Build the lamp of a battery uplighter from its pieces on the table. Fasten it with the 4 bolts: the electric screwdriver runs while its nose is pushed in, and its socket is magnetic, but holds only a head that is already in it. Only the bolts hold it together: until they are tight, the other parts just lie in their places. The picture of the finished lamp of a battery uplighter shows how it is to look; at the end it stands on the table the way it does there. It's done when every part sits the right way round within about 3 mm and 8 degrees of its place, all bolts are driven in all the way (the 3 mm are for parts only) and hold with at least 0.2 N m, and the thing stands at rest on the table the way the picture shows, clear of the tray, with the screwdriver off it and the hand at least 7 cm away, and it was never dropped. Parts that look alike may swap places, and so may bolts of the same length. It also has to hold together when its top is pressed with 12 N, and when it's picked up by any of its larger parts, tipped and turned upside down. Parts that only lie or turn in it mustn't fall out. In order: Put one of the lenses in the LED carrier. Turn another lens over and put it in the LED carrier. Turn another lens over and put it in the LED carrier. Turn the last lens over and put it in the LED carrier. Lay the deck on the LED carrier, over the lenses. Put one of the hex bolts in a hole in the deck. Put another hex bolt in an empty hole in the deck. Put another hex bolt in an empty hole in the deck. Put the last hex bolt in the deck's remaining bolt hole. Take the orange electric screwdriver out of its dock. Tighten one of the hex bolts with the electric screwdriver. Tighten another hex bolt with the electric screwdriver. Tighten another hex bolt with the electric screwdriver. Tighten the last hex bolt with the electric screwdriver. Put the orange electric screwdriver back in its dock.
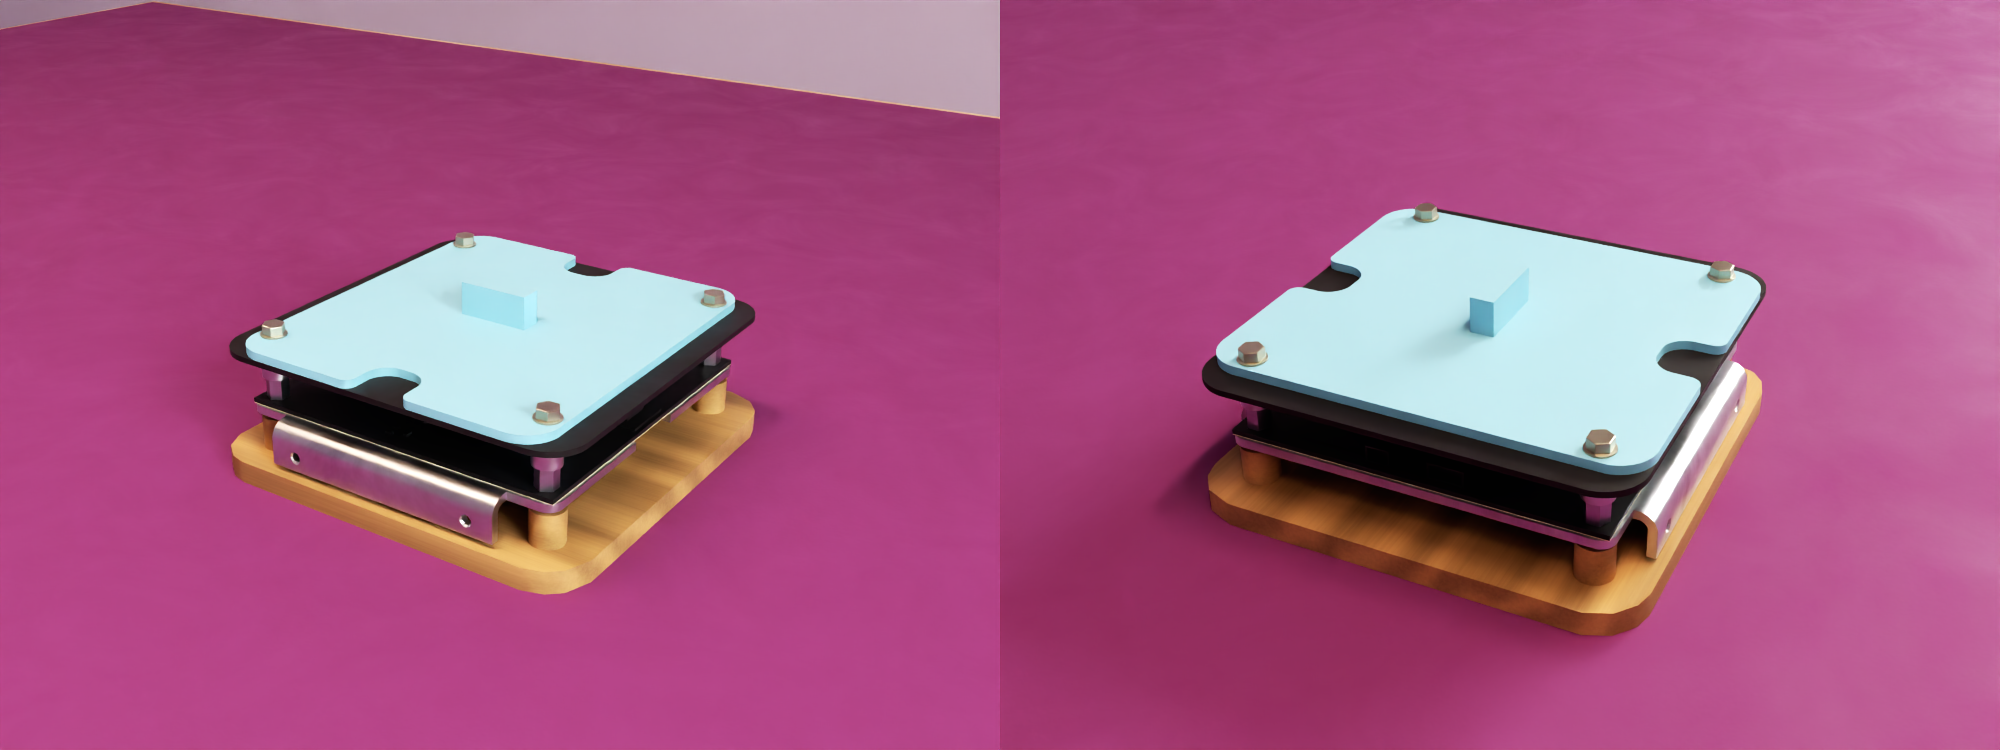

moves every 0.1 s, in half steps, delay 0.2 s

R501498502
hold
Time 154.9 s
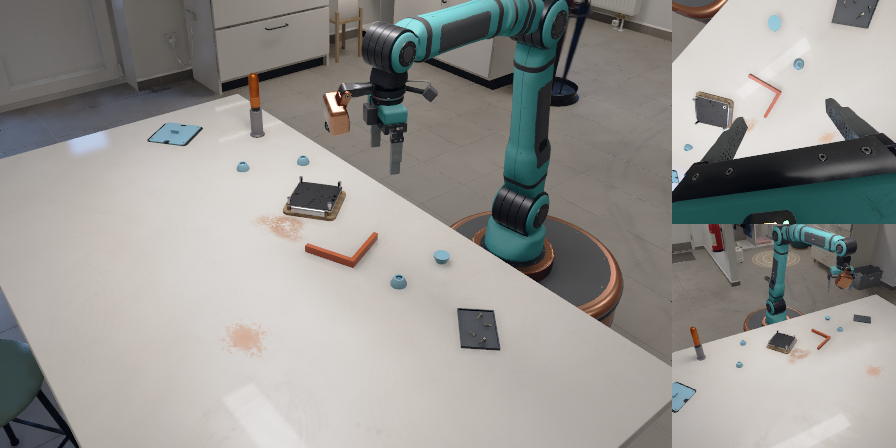C534 R528658542501600499527499404110

hold
R501496504
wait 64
B502495500
B506485500
B511471500
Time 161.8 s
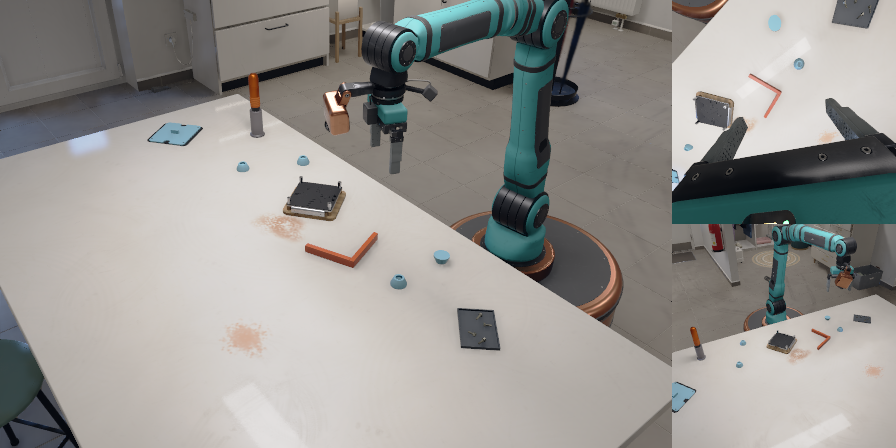C534 R528658542501600499526499404110

B516459500
B520450500
B523444500
R503498500 B524440500
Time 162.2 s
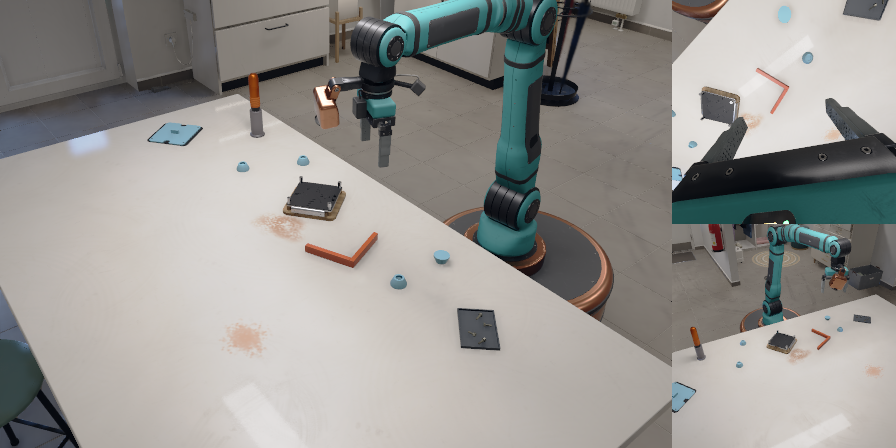C534 R520658554500600499526499404110

B524440500
B522443500
B520449500
B516458500
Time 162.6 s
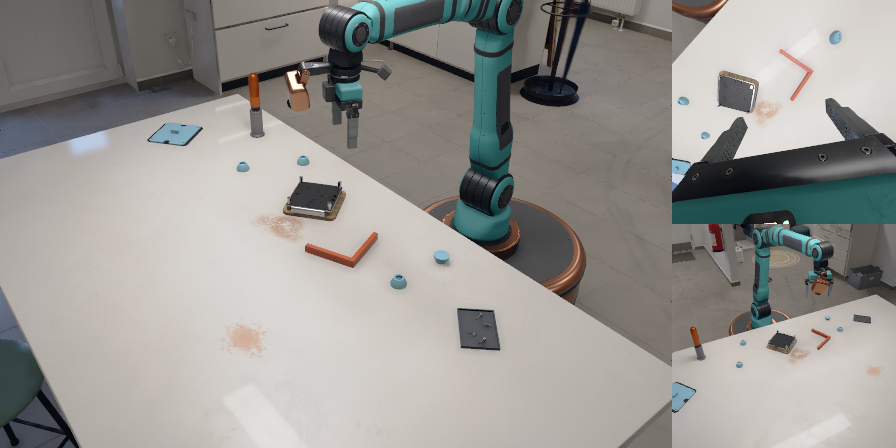C534 R504658575501600499527499404110

B512470500
B507484500
hold
hold
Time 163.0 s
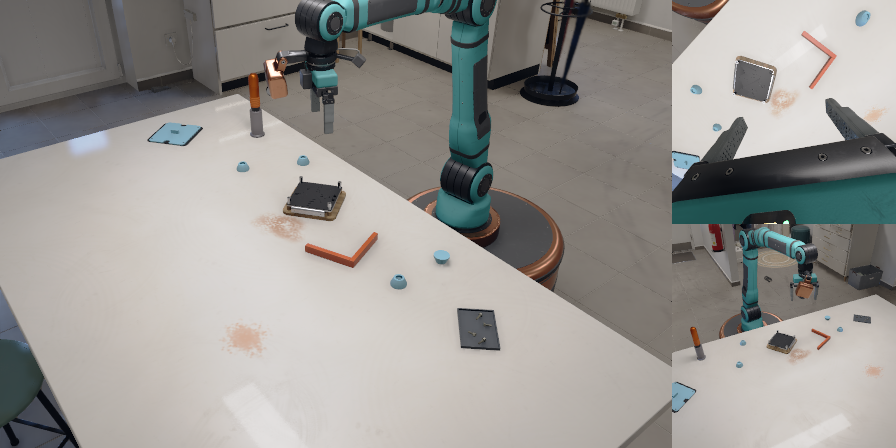C534 R494658588501600499527499404110

hold
hold
hold
hold
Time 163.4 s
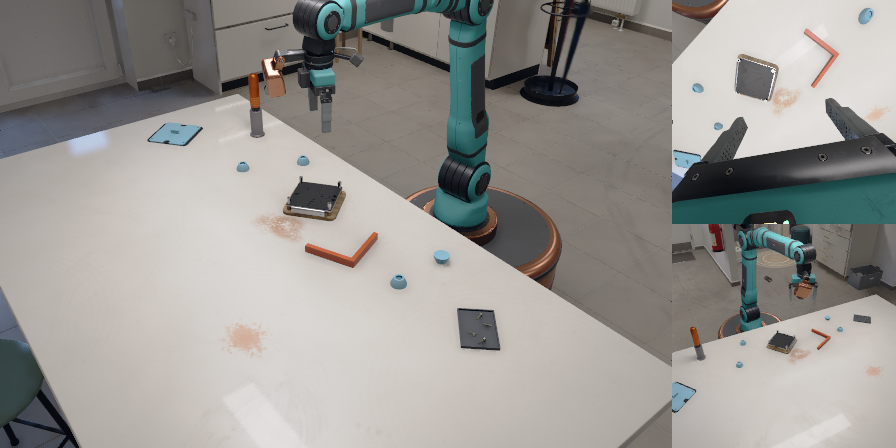C534 R494658588501600499527499404110

hold
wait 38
R506498500500500500460
R513502497500502500460
R528508487498504501460
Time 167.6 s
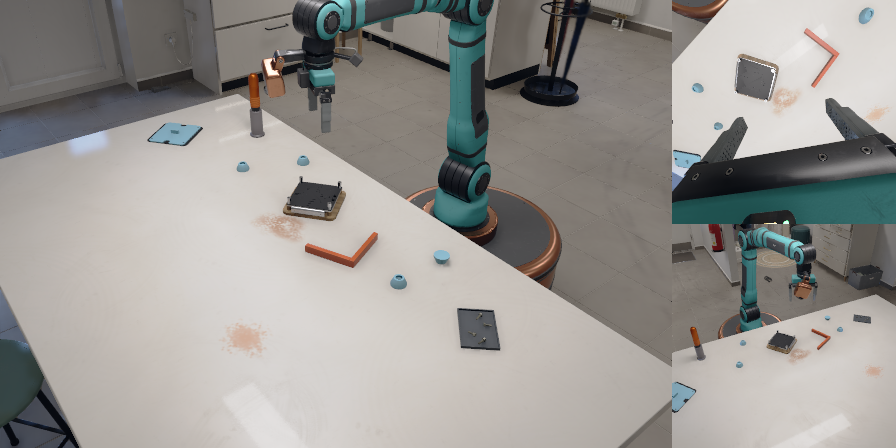C534 R494658588501600499527499404100

R547516475498508501477
R568526466500512500500
R580536458500516500500
R587546454500516500500
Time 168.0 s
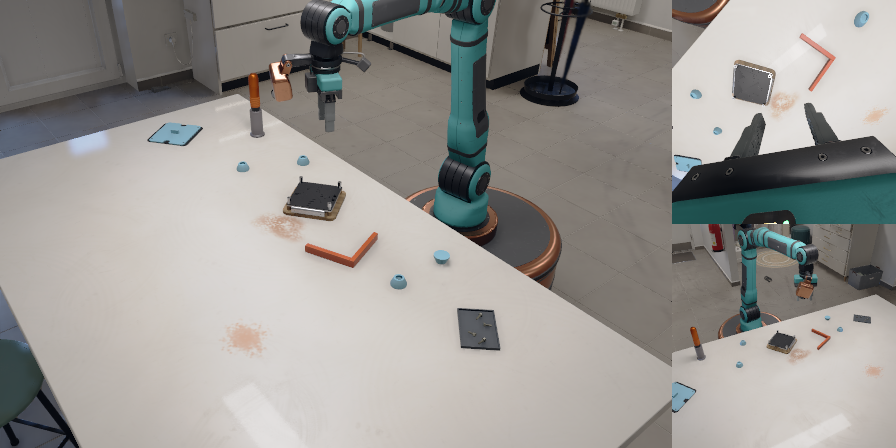C534 R501661584500600499522499403056

R590548452499518498500
R590552452499518498500
R589554453499518498500
R589558453500516500500
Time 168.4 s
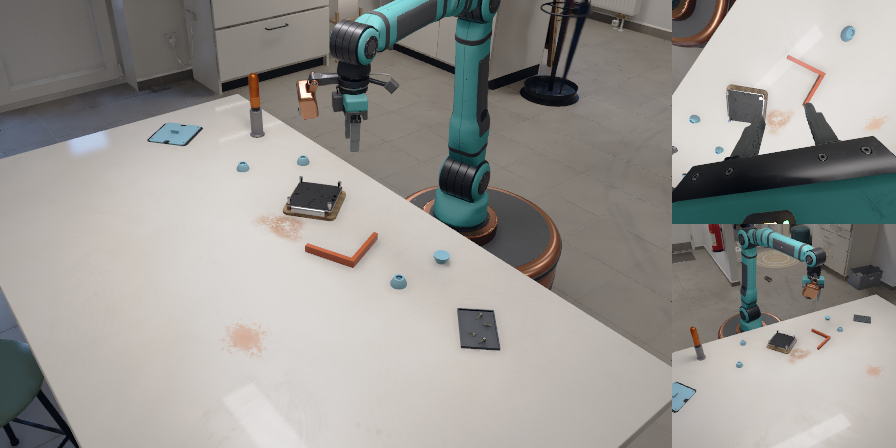C534 R516670575500600499511499401056

R590560452500516500500
R590562452500516500500
R590562452497516500500
R590560454497516500500
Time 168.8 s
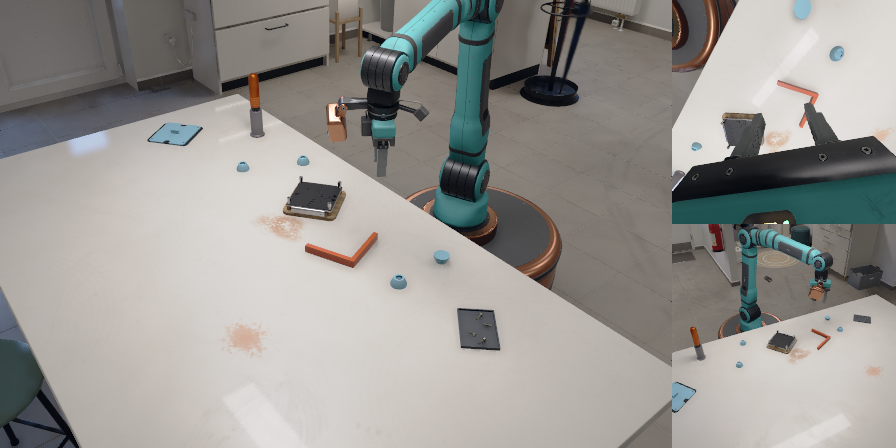C534 R532681566500600500501500400056

R591562456499516498500
R590564457499516498500
R588566459499516498500
R587568460499516498500
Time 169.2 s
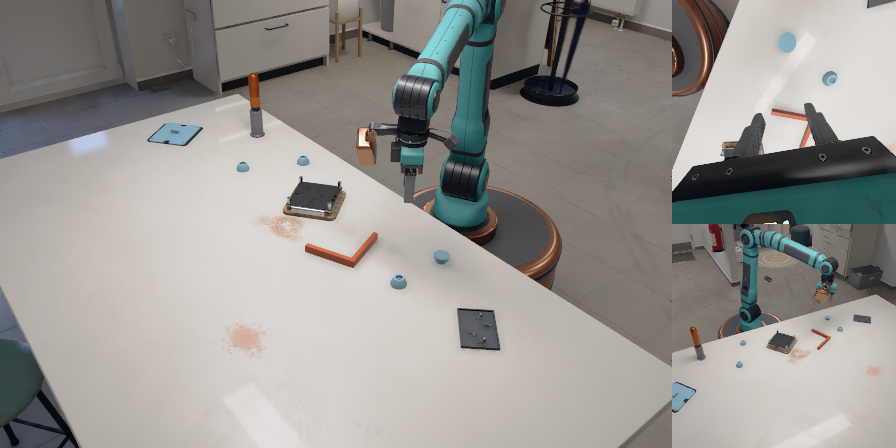C534 R548693557500600499491499400056

R581568459500516500500
R575572459500514500500
R565574462500512500500
R556570470499510498500
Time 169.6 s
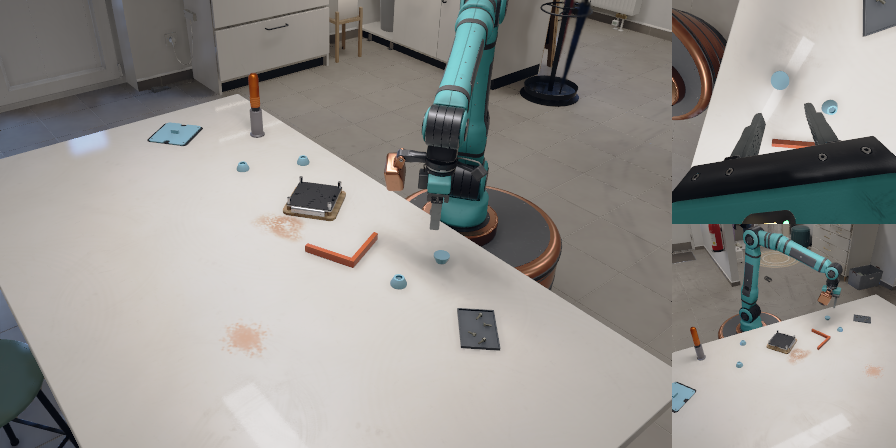C534 R564708548499600500480499402056

R543562479499508498500
R528546487499506498500
R516528494
R506516498
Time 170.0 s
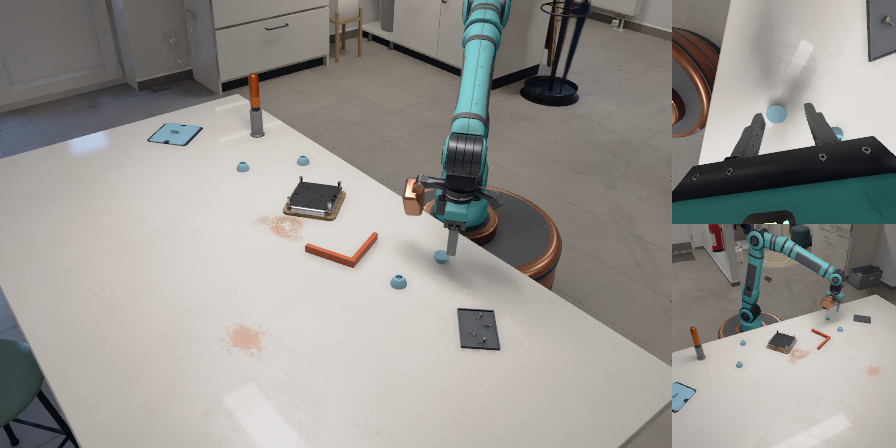C534 R571719544500600499475499403056

hold
R501500502
hold
hold
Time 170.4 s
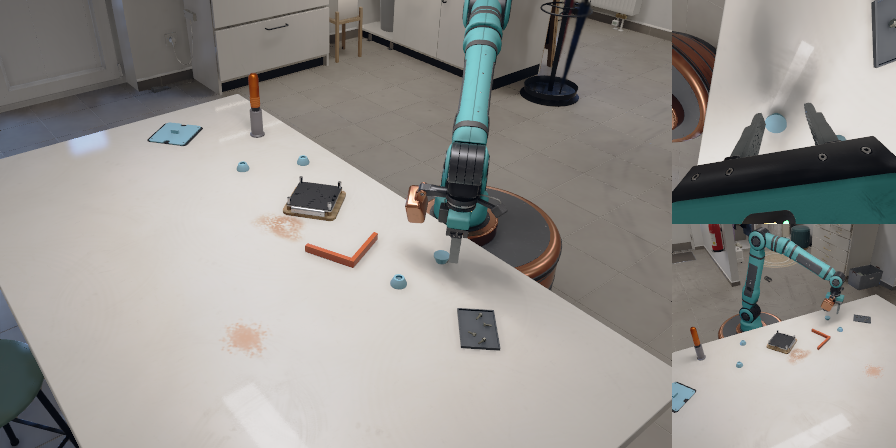C534 R572720544500600499475499403056

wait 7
R498494507
R492492512
R484488521
R478490529
R476494534
R478500532
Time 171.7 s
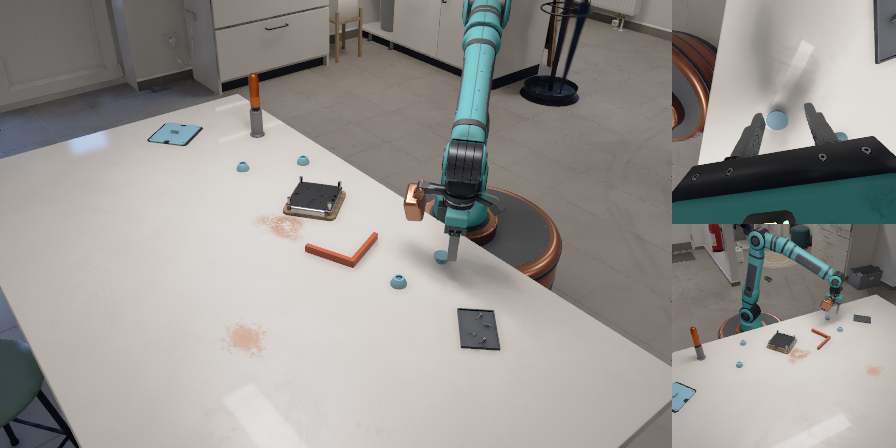C534 R569719546500600499475499403056

R483504523
R492506512
R498504504
hold
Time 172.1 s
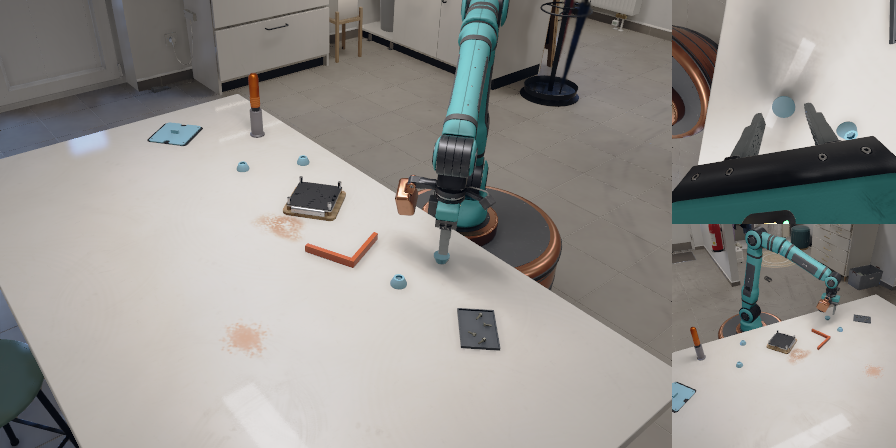C534 R566720551500600499475499403056

hold
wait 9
R500504503
R500510503
R501520502
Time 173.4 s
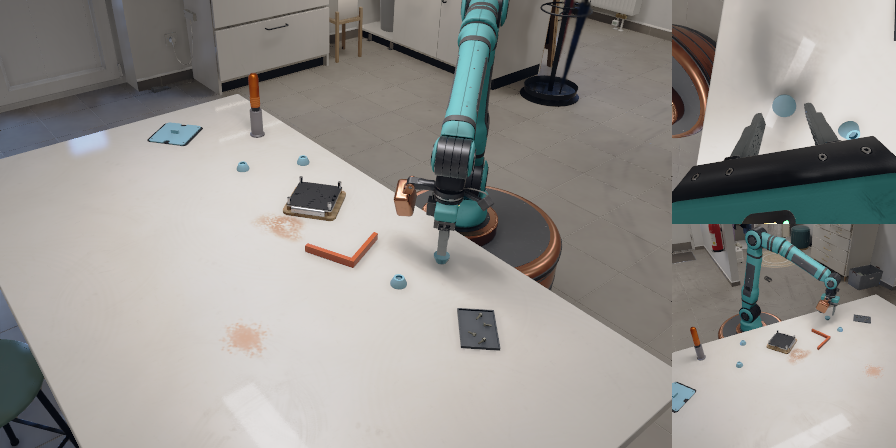C534 R566721551500600499475499403056

R501528502
R501530502
R500526503
R501516502
